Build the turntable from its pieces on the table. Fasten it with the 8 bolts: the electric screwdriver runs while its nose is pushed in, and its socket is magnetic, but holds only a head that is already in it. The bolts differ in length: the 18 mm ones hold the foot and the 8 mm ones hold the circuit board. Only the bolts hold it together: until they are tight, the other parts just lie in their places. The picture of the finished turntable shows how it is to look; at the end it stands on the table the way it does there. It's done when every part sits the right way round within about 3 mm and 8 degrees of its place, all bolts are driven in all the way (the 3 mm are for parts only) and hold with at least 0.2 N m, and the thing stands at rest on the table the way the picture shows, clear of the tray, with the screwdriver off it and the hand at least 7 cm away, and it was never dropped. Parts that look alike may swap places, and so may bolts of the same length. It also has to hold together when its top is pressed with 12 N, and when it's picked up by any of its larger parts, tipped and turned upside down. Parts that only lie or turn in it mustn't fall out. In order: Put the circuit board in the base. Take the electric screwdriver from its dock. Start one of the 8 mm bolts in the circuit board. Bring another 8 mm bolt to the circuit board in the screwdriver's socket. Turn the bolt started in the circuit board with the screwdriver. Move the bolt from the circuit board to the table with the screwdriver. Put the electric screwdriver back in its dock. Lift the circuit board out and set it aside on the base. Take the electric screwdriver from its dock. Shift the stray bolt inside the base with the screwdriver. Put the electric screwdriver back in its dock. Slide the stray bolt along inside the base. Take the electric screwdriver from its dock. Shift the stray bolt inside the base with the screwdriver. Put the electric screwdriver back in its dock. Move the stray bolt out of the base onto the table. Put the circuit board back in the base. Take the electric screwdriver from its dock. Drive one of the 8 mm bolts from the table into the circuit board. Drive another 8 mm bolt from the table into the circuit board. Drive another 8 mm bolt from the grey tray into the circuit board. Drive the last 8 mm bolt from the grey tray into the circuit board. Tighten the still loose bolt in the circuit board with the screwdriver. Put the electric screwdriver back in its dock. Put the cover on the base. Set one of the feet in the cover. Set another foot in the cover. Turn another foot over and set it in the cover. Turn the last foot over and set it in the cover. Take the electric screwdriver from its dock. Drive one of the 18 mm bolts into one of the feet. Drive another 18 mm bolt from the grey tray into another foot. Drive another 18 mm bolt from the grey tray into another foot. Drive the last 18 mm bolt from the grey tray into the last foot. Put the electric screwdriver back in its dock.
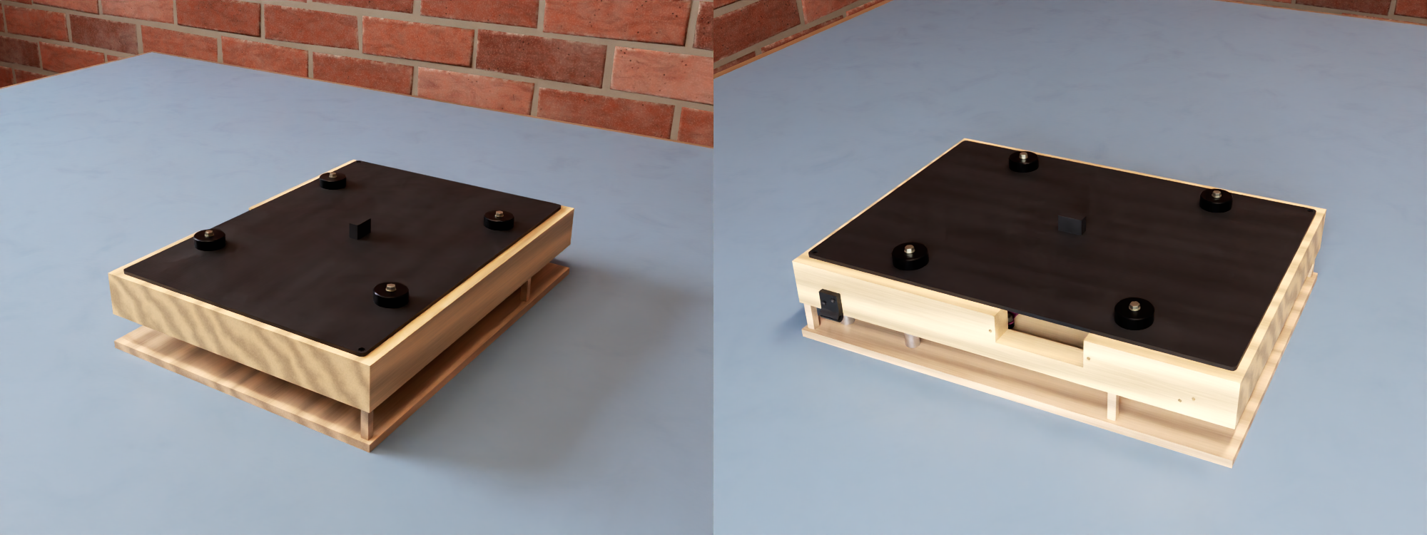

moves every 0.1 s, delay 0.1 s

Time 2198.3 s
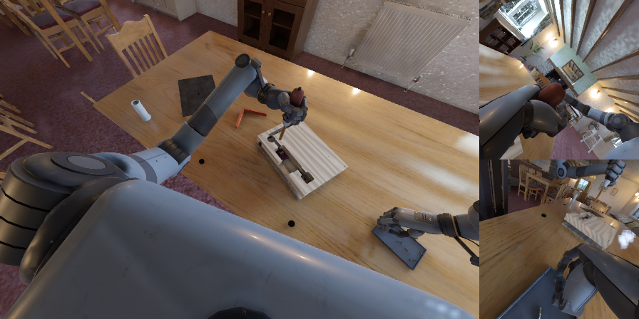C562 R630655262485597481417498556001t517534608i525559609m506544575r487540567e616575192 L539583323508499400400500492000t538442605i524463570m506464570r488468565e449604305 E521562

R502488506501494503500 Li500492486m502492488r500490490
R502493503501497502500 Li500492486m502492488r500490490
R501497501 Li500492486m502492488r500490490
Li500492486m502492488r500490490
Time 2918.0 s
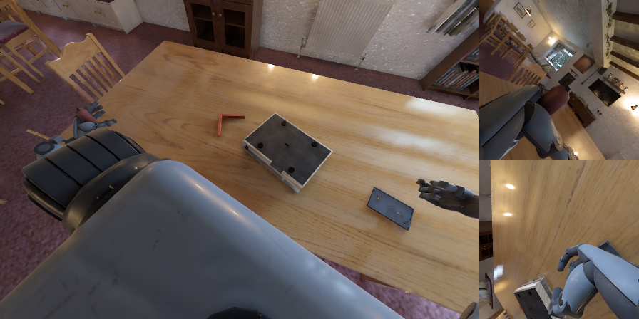C562 R651626296419500558519594528018t517523607i526570609m506544575r487540566e607591214 L367619363564507576576503435096t516513621i529394623m506393625r482393621e431616266 E535562

hold
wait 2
Lt502496502i499511503m500503500
Lt509475505i496543498m500523498r501514502
Lt516447498i495564473m500558475r504549492
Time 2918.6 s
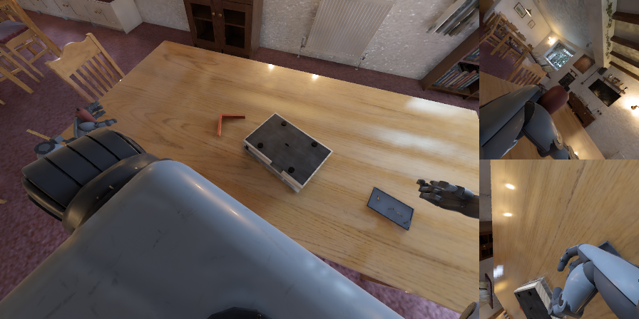C562 R651626296419500558519594528018t517523607i526570609m506544575r487540566e607591214 L366619363564507576576503435096t517511622i528401626m506396625r482394621e431616266 E535562

Lt516439488i497551443m500559453r505567463
Lt511451480i500521448m500538446r503550440
Lt504472482i501500471r501521452
Lt501486488i501496487m500502487
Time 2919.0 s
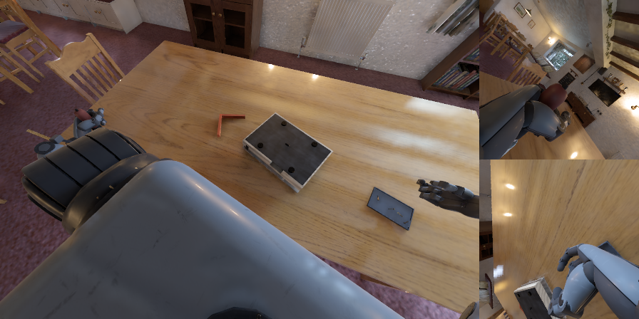C562 R651626296419500558519594528018t517523607i526570609m506544575r487540566e607591214 L367619364564507576576503435000t536445610i524462575m506461576r487464573e432616266 E535562

L497500498500500500500t501492492i501495489m500500491r500499489
Lt501492493i501494489m500499490r500498488
R499499500 L497500497t501495497i501493488m500499489r499497487
Lt500498499i501493488m500498488r499497486
